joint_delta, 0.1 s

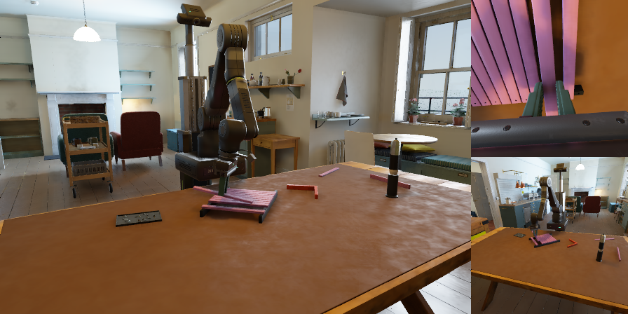R joints 10 50 100 -12 37 -42, 462 -168 78, -12 -11 -99, 67 -74 0, 19. Torso joints 490. Base. Camera 1447 -700 415, -84 50 -19, 51 86 -1

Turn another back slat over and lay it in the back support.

R488506489563469461482 B500500500
